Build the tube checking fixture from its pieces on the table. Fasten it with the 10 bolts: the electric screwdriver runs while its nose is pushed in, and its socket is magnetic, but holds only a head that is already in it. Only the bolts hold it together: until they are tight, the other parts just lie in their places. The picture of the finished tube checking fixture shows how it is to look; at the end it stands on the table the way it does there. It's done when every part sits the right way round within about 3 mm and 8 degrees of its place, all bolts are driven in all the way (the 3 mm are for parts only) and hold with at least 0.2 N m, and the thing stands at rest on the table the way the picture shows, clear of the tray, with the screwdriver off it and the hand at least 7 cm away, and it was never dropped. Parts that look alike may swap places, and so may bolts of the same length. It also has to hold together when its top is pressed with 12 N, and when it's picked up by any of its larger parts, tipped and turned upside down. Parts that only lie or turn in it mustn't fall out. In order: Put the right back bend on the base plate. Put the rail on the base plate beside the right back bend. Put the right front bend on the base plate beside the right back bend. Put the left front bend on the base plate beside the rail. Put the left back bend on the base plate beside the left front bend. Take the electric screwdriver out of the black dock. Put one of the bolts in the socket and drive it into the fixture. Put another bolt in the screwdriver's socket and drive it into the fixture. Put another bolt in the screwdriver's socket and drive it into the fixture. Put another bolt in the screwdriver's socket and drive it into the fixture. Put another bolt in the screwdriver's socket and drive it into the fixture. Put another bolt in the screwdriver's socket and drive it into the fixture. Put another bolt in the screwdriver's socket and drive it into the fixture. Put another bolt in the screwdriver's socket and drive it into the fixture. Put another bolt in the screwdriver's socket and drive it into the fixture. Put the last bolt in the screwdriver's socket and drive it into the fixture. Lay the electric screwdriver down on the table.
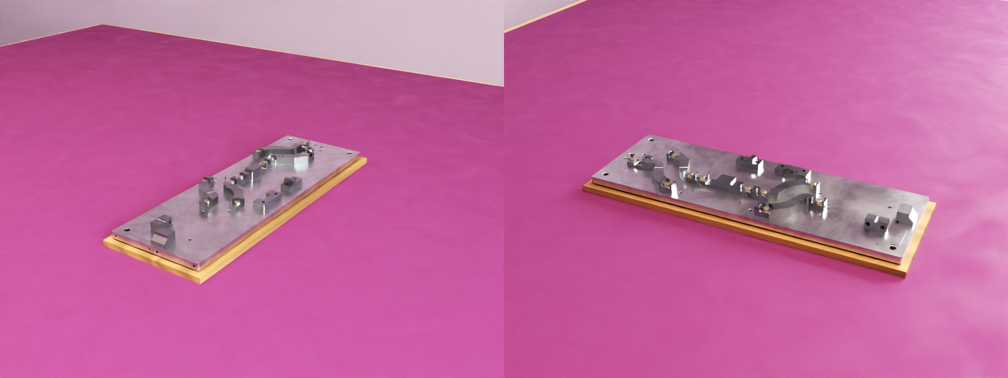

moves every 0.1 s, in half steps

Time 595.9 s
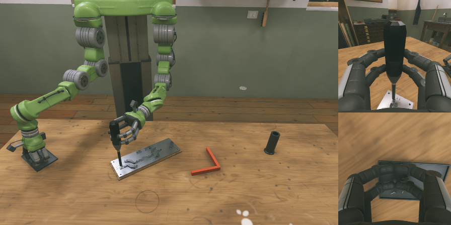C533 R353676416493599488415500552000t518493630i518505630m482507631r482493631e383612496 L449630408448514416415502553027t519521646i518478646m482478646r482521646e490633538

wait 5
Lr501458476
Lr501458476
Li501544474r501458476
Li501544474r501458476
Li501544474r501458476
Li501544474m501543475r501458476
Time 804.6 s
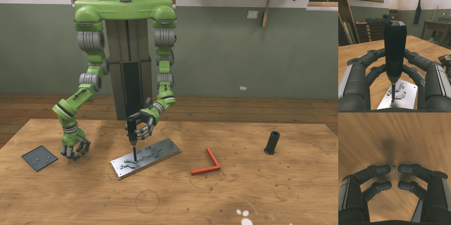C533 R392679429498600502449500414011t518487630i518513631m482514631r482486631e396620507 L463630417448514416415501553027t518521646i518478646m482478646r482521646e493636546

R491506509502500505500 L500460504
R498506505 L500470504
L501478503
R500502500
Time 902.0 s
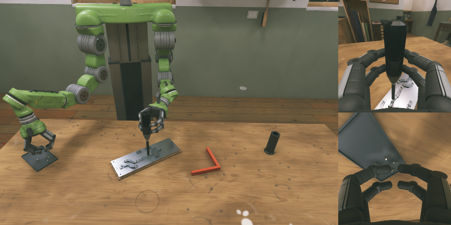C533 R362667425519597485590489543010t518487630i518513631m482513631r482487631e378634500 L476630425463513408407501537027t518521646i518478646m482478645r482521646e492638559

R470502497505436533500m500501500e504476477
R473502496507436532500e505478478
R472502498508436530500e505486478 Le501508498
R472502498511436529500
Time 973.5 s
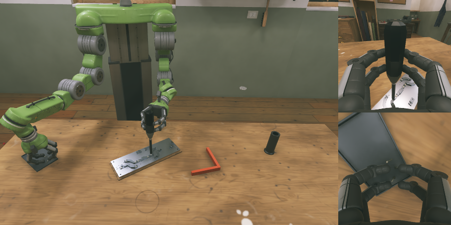C533 R364675423507598519590486541012t518486631i518514631m482514631r482486631e380619484 L480630428471513405404501529027t518521646i518478646m482478645r482521646e492639563

R503500503502530501500 L503508503
R502502505502532501500i500499500m500499500 L503510503
R504502506502532501500 L501512503
R505502504504532502500t500501500r500501500 L501512503
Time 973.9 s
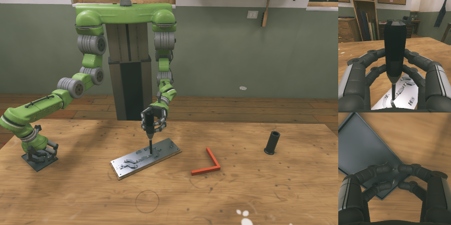C533 R365676423511598519597486518010t518487631i518513631m482513631r482487631e379618485 L480631428471513405404501529027t519521646i518478646m482478645r482521646e492640563

R504502502504530502500 L502512501
R504504502503526499500
R504504502503518499500
R501504503502510501500
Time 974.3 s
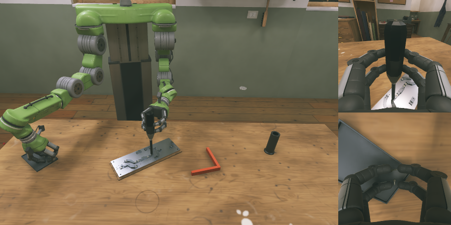C533 R366677422514597519599486501009t518488631i518513631m482513631r482487631e378616484 L480631428471513405404501529027t519521646i518478646m482478645r482521646e492640563

R501504503 Li500543475
hold
hold
Rt500501500i500498500m500499500r500501500 Lm500542476
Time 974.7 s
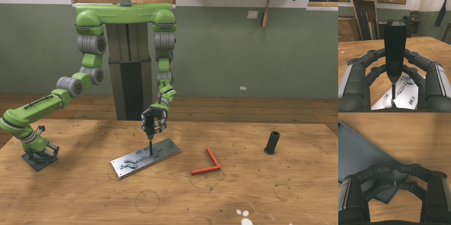C533 R365678423513597519599486500009t518488631i518513631m482513631r482488631e378617485 L480632428471513405404501529027t519521646i518478646m482479645r482521646e492640563

Rt500505500i500495500m500495500r500505500
Ri500495500
Rt500505500i500495500m500495500r500505500
Rt500504500i500494500m500495500r500505501
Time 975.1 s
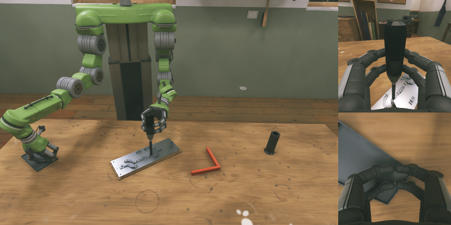C533 R365678423514597519599486501000t518493631i518508631m482508631r482493630e378617485 L480632428471513405404501529027t519521646i518478646m482479645r482521646e492640563

Rt500499500i500499499m500498499r500501500 L501502503
Rt500502498i500495497m500495497r500504498
hold
Rt500503498i500495497m500495497r500504498
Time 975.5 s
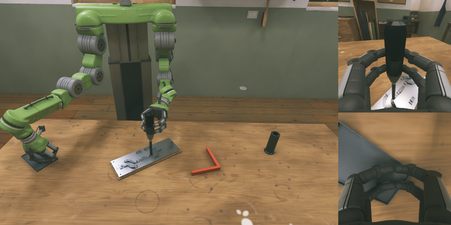C533 R365678423514597519599486501000t518493630i518506630m482507631r482494630e378617485 L480632428471513405404501529027t519521646i518478646m482479645r482521646e492640563

R502496501i500496498
R502492501i500496498
R502488501
R501488503
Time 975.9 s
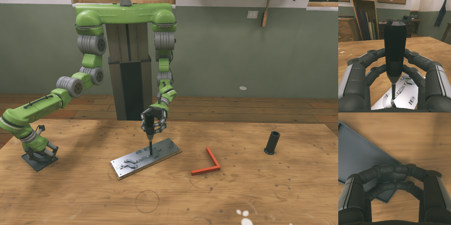C533 R366677422514597519599486501000t518493630i518506630m482507631r482494630e379616484 L480632428471513405404501529027t519521646i518478646m482479645r482521646e492640563

R501488503
R501490503
hold
hold
hold
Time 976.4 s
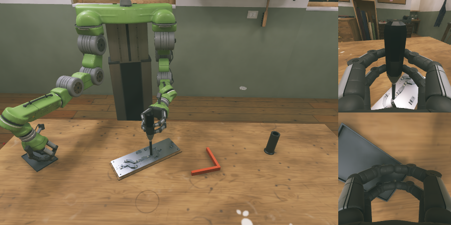C533 R366675423514597519599486501000t518493630i518506630m482507631r482494630e379615485 L480632428471513405404501529027t519521646i518478646m482479645r482521646e492640563

hold
hold
hold
Lt500470486
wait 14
R502496501
R502490501 L501504503
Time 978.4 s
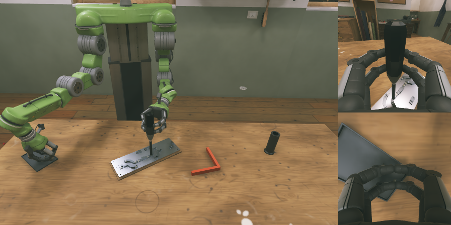C533 R366675423514597519599486501000t518493630i518506630m482507631r482494630e378615484 L480632428471513405404501529027t519521646i518478646m482479645r482521646e492640563

R503484503 L501508503
R503482503500504500500 L501508503
R505480502499508502500 L503508503
R508478502501512503500 L503510503
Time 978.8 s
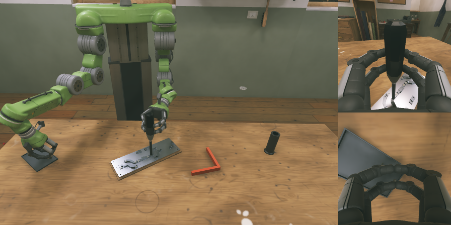C533 R366671423514597518599487497000t518493630i518506630m482507631r482494630e379613485 L480633428471513405404501529027t519521646i518478646m482479645r482521646e492641564

R513480501501518503500e505496502 L501510503
R514482502500522504500
R518486504501526507500 L502510501
R521492503501532507500
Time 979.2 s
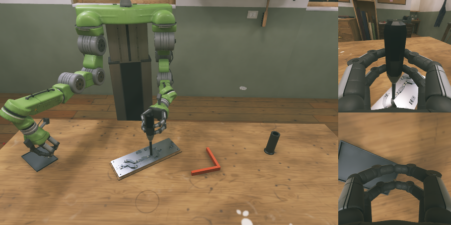C533 R369668423513598516597491479000t518493630i518506630m482507631r482494630e381612487 L480633428471513405404501529027t519521646i518478646m482479645r482521646e492641563

R523500504502534505500
R523500502500536504500e511508509
R523500502500536504500
R523498504502534505500
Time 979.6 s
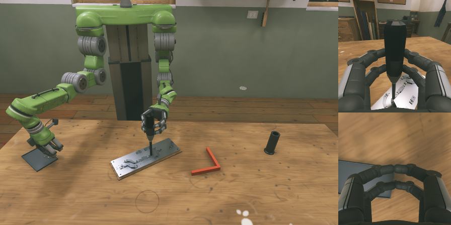C533 R374668422513598513588495453000t518493630i518506630m482507631r482494630e383613490 L480634428471513405404501529027t519521646i518478646m482479645r482521646e492642563

R523498504502534505500 L501508503
R523500506500536504500e511508514 L501510503
R524500505500536504500 Le499496502
R523500504500536504500
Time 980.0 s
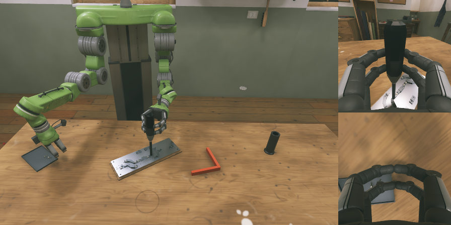C533 R378669423513599511573498432000t518493630i518506630m482507631r482494630e386613493 L480634428471513405404501529027t519521646i518478646m482479645r482521646e492642563

R519498502500534504500e510506511
R520500505500534504500
R523498504500536504500e510510511
R523498504501536503500 Le500496500
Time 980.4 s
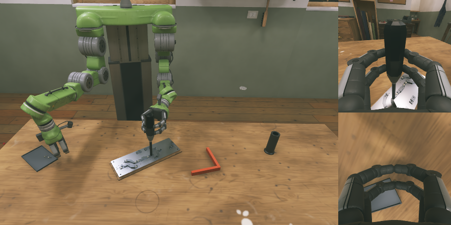C533 R382669423512599507552500414000t518493630i518506630m482507631r482494630e388614496 L480634428471513405404501529027t519521646i518478646m482479645r482521646e492642563

R522498505501536503500e510508511
R523498504499536502500 L501508503
R523502504499536502500 L501510503r501457474
R523498504499534502500e508510510
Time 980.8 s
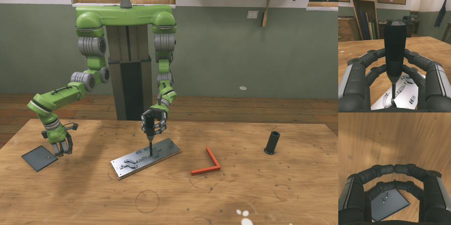C533 R386669423512599504527501404000t518493630i518506630m482507631r482494630e390615498 L480634428471513405404501529027t519521646i518478646m482479645r482521646e492642563

R524500505501534503500e509518509 Lr501457474e500494500
R524500505499536502500 Lr501457474
R523498504499536502500e508514510 L501508503r501457474
R522500505500536500500 L501510503i501543475r501457474
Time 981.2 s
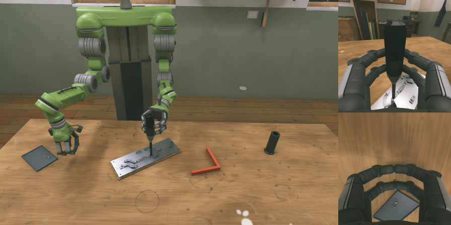C533 R390669424511599501500501400000t518493630i518506630m482507631r482494630e392619501 L480634428471513405404501529027t519521646i518478646m482479645r482521646e492642563

R523498504500534500500e507516508 Lr501457474
R523498504500536500500 Lt499470485r501457474e499492502
R521502503500536500500e508512510 Li501543475r501457474
R521500503499534502500 L501508503i501543475r501457474
